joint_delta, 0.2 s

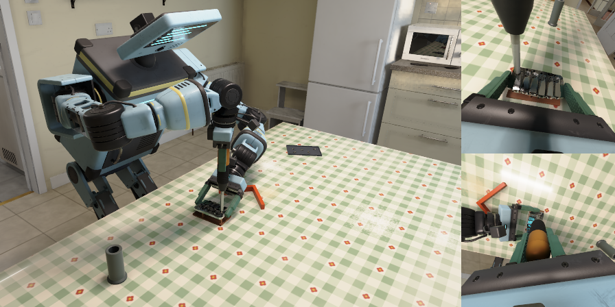R joints 128 23 -83 88 -84 100 36, 538 -91 958, -1 -1 -100, 50 -87 0, 34. L joints 90 26 -79 96 -88 35 -36, 496 -82 791, 5 -86 -51, -100 -5 0, 104. Torso joints 343. Base. Camera 1109 -866 1429, -52 74 -41, 81 59 3

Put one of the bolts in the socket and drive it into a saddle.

R499502500503500500501466 L500500500501499500501495 B500500500
